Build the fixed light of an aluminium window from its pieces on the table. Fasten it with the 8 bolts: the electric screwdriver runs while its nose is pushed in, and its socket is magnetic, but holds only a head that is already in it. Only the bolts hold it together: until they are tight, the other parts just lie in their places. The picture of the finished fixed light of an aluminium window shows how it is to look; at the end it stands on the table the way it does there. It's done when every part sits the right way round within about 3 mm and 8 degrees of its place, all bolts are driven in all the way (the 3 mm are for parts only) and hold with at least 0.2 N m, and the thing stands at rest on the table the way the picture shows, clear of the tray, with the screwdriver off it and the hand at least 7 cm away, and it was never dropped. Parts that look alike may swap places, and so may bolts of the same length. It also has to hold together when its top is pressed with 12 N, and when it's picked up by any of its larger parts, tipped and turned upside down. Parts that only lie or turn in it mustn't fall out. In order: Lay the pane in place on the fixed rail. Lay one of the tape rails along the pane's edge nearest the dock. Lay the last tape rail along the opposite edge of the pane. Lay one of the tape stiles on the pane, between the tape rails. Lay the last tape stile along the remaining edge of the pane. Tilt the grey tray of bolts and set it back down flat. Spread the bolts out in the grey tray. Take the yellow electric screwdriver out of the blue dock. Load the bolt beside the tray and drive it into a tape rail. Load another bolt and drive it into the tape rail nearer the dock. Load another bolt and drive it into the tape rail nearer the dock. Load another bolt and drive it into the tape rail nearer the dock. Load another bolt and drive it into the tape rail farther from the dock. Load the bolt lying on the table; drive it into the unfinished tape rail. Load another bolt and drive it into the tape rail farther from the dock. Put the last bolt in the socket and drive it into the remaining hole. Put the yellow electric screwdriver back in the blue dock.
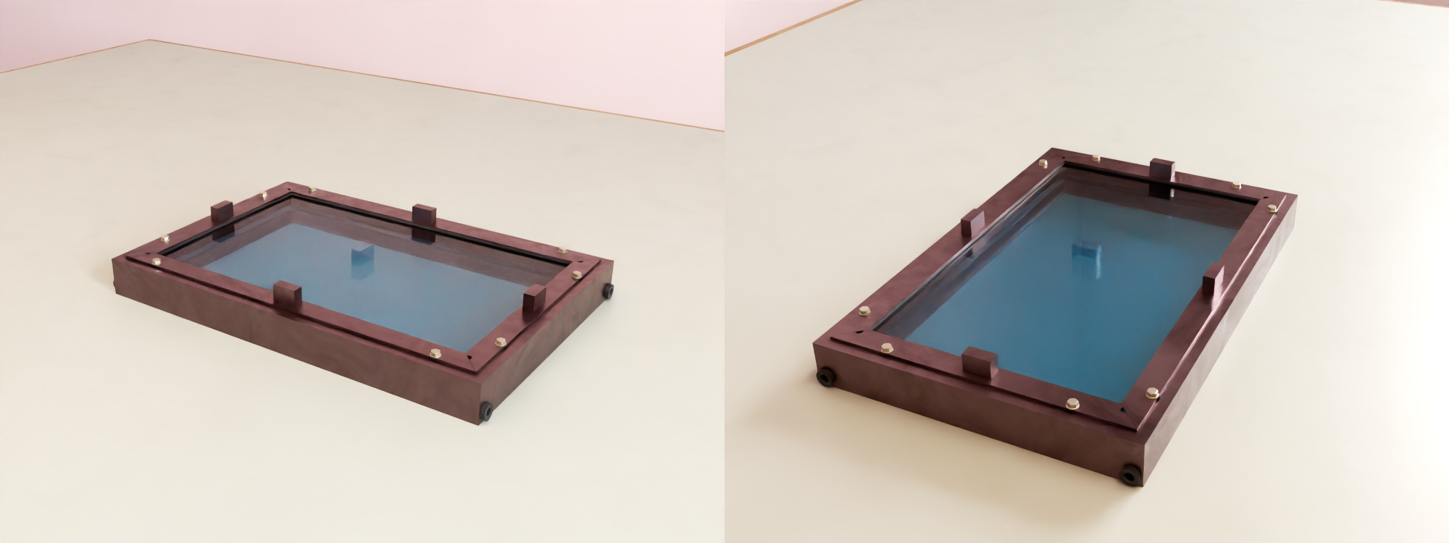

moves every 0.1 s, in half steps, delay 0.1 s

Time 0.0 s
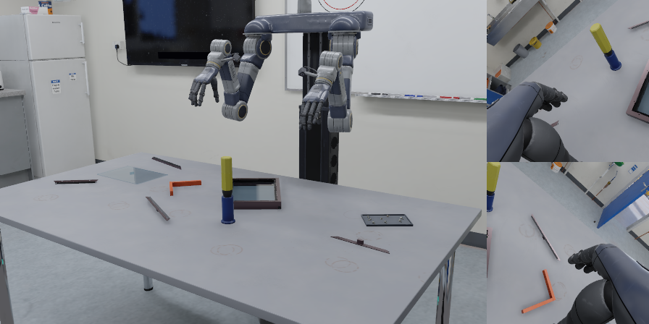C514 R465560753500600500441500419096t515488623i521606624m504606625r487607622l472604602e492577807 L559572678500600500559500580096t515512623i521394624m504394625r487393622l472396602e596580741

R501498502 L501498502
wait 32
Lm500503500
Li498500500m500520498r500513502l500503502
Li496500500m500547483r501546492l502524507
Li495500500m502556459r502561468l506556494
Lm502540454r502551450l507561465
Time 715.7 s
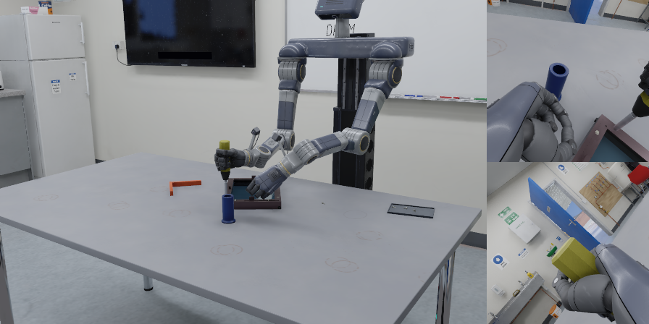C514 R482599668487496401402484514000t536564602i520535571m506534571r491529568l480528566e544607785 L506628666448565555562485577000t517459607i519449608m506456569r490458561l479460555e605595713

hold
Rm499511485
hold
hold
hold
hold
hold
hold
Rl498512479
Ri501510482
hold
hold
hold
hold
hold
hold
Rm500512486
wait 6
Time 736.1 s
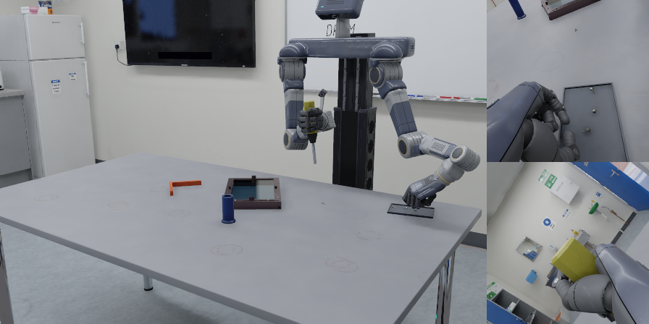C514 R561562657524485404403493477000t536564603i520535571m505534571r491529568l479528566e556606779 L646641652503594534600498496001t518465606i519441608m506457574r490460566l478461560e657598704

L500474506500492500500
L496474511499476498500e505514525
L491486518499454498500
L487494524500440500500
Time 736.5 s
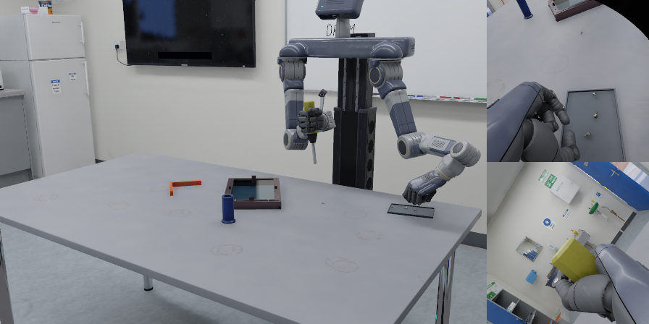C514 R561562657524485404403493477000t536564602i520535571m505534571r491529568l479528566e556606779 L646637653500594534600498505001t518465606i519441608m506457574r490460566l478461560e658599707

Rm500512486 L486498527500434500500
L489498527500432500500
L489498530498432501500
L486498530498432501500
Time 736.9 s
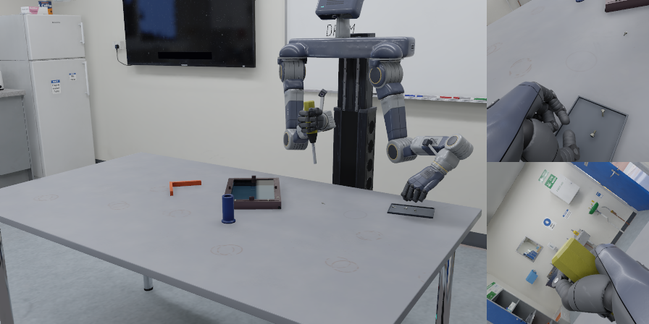C514 R561562657524485404403493477000t536564602i520535571m505534571r491529568l479528566e556606779 L642637658485594530586498551001t518465606i519441608m506457574r490460566l478461560e651607723

Rr499514484 L486498530500432500500
L486498530500432500500
Rl499512479 L483498530500432500500
L482504528500436500500
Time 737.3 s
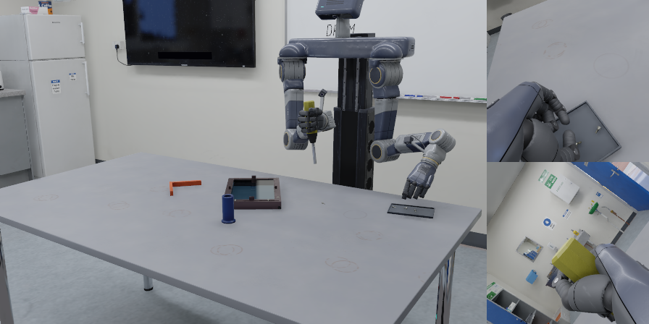C514 R561562657524485404403493477000t536564602i520535571m505534571r492529568l479528566e556606779 L639636663471594518549498587001t518465606i519441608m506457574r490460566l478461560e640611743

L485510526500442500500
L491518518500460500500
Rm500511485 L496528508500484500500
L500526503
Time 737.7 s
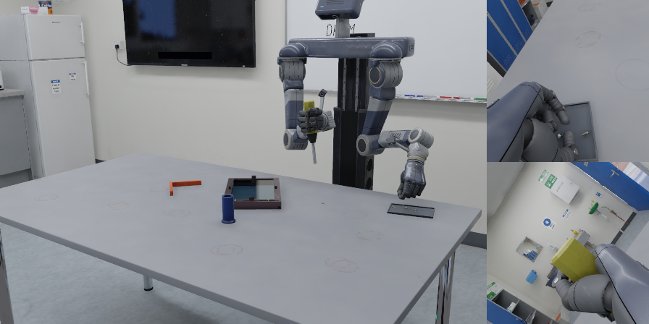C514 R561562657524485404403493477000t536564602i520535571m505534571r492529568l480528566e556606778 L636639668467594505509498600001t518465606i519441608m506457574r490460566l478461560e632609761

L500512500500500500500
hold
hold
hold
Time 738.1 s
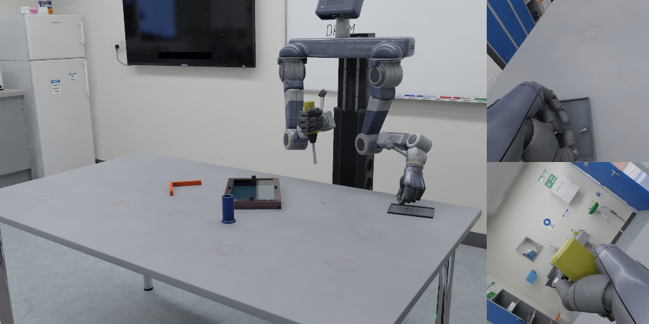C514 R561562657524485404403493477000t536564602i520535571m506534571r492529568l480528566e556606778 L636642667466594505508498600001t518465606i519441608m506457574r490460566l478461560e631608762

Rr498514484
L500498503
hold
Rl498512480
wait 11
Rl498512479
L498500504
L490510506498502501500
L481520505498504501500
Rm499512486 L484522506500504500500
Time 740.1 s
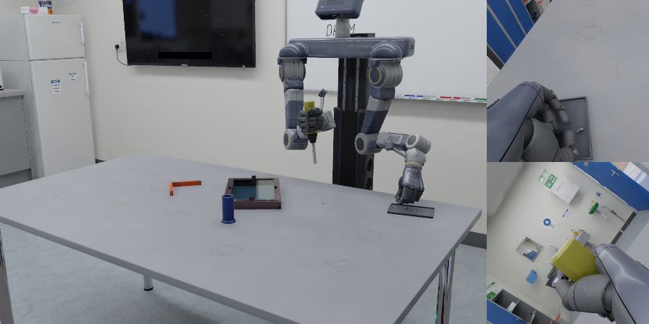C514 R561562657524485404403493477000t536564602i520535571m506534571r491529568l479528566e556606778 L634644668466594505509498600001t518465606i519441608m506457574r490460566l478461560e631608763

L493518504
Rr498514485 L498510504
hold
Rl499512479
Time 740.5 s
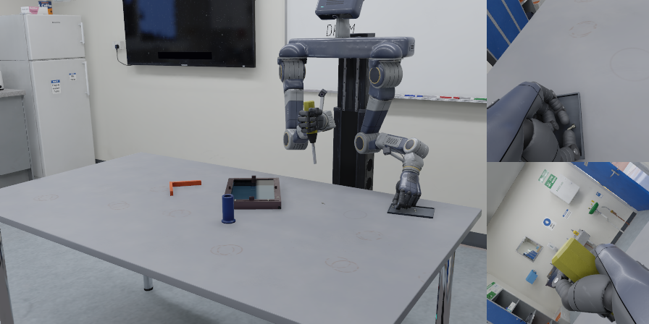C514 R561562657524485404403493477000t536564602i520535571m505534571r491529568l479528566e556606778 L633647668466594505510498599001t518465606i519441608m506457574r490460566l478461560e631608764

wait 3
L498500501
Rr498514484 L498504501
L498506501
Rm500512486
L498506504
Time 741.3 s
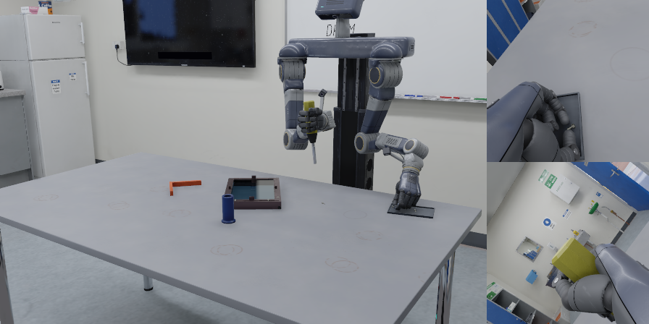C514 R561562657524485404403493477000t536564602i520535571m505534571r491529568l479528566e556606778 L632648668466594505510499599001t518465606i519442607m506457574r490460566l478461560e631608764

L498504504i499499501
Lt500501501
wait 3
Rl498512479 Li499499502
Rm500511485
Lt500496501i500504501
hold
Li501505500
Li501505500
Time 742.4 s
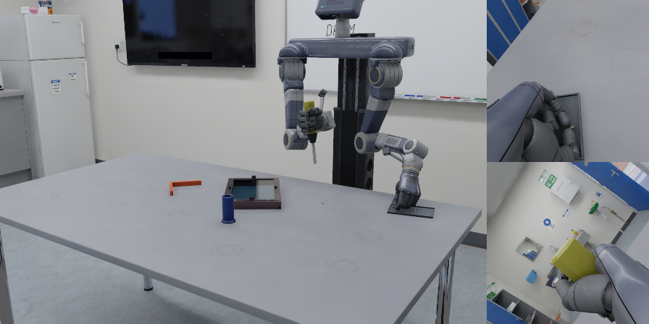C514 R561562657524485404403493477000t536564602i520535571m506534571r491529568l479528566e556606778 L632648668466594505510499599000t518462606i519444608m506457574r490460566l478461560e631608764

Lt499498500
L500504503t499498500
Lt500501499i500501499
Lm500500499r500499499l500500498
